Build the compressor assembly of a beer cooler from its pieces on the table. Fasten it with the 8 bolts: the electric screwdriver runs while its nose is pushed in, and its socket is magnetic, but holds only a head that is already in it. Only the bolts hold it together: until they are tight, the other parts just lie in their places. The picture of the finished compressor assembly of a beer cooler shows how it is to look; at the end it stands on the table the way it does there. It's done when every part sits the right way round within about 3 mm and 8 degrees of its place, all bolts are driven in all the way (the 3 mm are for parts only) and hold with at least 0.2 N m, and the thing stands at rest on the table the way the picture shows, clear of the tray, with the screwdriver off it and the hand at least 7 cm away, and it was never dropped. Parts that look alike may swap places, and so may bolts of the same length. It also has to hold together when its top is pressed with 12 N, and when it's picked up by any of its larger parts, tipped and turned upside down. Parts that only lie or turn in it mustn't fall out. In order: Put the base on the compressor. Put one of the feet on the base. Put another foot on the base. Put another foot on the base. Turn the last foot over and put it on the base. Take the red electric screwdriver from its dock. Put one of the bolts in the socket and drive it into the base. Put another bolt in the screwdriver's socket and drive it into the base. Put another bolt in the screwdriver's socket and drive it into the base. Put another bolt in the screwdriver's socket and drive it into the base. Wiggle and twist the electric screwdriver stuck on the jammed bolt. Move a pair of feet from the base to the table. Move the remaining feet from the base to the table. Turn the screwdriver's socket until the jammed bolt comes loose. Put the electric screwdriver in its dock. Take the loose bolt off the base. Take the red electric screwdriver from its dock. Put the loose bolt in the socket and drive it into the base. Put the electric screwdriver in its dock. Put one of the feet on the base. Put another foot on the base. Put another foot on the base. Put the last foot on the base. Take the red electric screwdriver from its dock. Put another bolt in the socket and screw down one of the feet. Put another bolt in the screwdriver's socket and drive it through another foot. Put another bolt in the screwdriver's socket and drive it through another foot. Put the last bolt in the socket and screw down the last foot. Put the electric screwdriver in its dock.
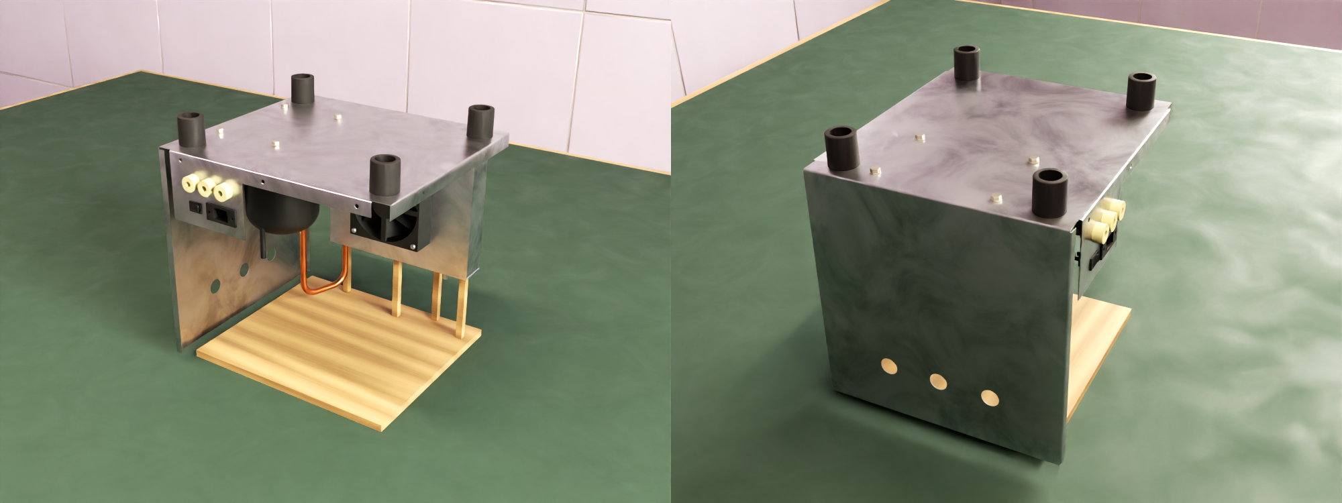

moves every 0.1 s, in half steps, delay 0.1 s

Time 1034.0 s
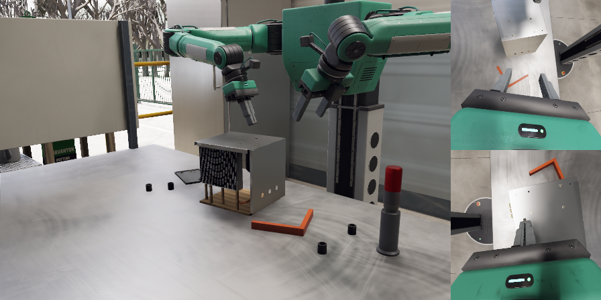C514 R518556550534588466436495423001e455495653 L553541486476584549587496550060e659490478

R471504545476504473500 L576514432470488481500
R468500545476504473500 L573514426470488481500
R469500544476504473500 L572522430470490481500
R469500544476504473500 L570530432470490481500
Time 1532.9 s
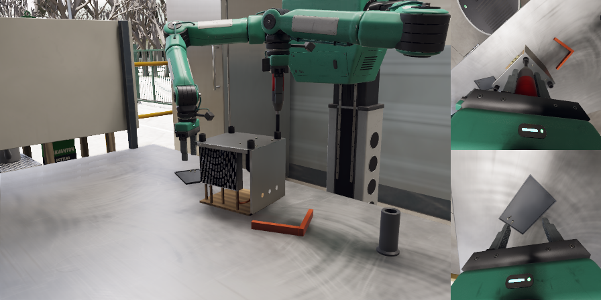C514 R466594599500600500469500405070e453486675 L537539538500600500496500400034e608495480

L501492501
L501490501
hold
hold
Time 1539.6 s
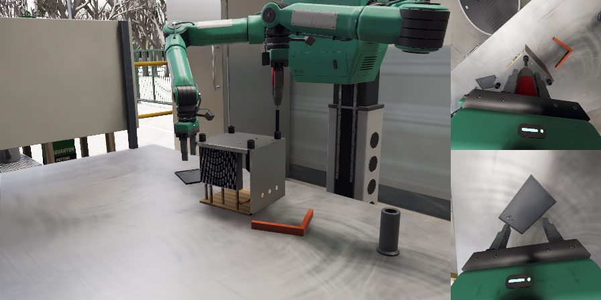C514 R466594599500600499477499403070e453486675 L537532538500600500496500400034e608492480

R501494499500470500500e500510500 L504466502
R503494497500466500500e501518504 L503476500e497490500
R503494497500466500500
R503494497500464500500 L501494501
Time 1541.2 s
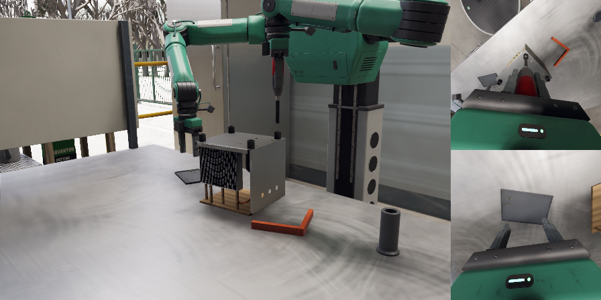C514 R467591597500600500565500424070e453484674 L537529538500600500496500400034e607490480

R503498500500496500500
hold
hold
hold
R501498501
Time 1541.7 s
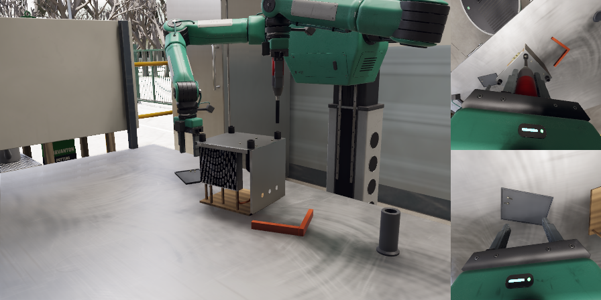C514 R467591597500600500567500426070e453484673 L537529538500600500496500400034e607490480

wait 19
R501498501500504500500
R501496501500508500500
R501496501500512500500
R501496501500518500500
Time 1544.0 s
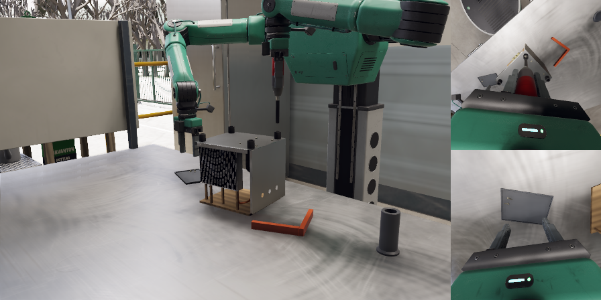C514 R467590597501600500561499421070e453484674 L537529538500600500496500400034e607490480

R503496503500526500500
R501494504501532501500
R501492504501534501500
R501492504500536500500
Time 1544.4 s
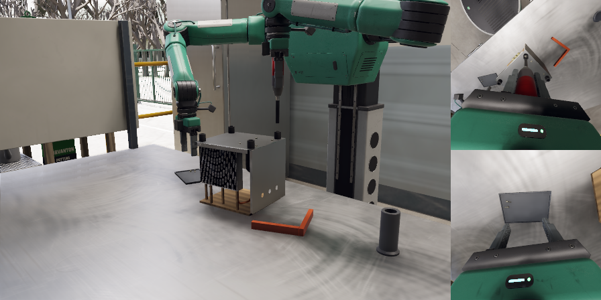C514 R467590597500600500544500410070e453485675 L537529538500600500496500400034e607490480

R501494504500536500500
R501494504499536501500
R501492504499536501500e501496501
R504492504500536500500
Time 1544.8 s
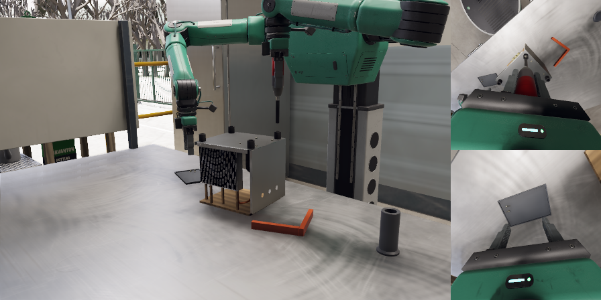C514 R466588598500600500518500402070e453485677 L537529538500600500496500400034e608489480

R504494504500536500500
R503496506500536500500
R500492503500536500500
R501494504500536500500
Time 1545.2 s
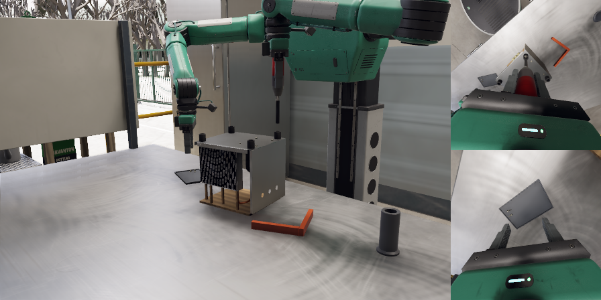C514 R466588599500600500490500400070e454485678 L537529538500600500496500400034e608489480

R501494504500530500500
R503496503500524500500
R504496502500518500500
R503496500500512500500
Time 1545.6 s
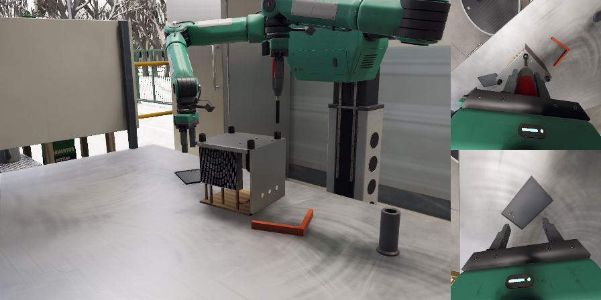C514 R466587599500600500471500404070e454486679 L537529538500600500496500400034e608489480

hold
hold
hold
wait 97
R503500503500502500500
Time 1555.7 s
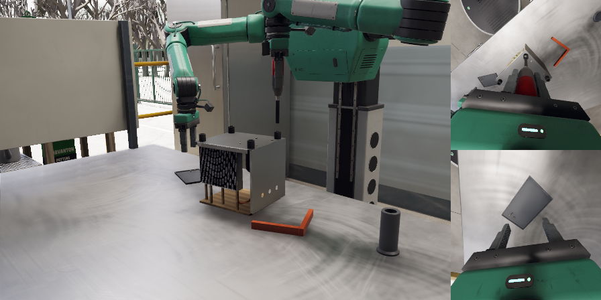C514 R466587599500600500469500405070e454486679 L537529538500600500496500400034e608489480

R504502504500506500500
R505506506499512501500
R507510510499518501460
R508514515500524500460
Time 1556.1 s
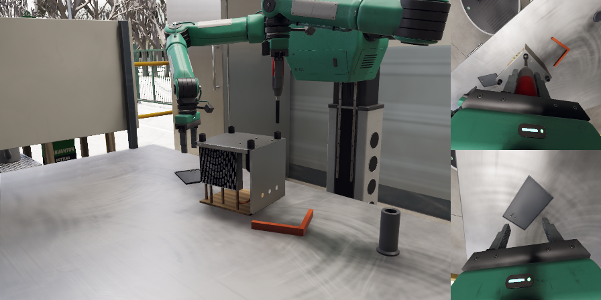C514 R467589601500600499461499408055e454487681 L537529538500600500496500400034e608489480

R509518516500530500465
R510524518500532500500
R510526520500534500500
R510526520500536500500
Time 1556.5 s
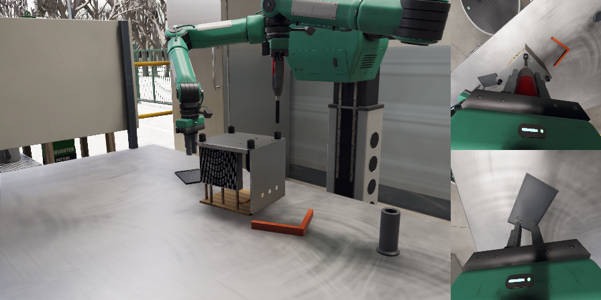C514 R469594604500600499441500420020e455490683 L537529538500600500496500400034e608489480

R510524520500536500500
R509526519500534500500
R508530517500530500500e501514499
R508534515501524501500
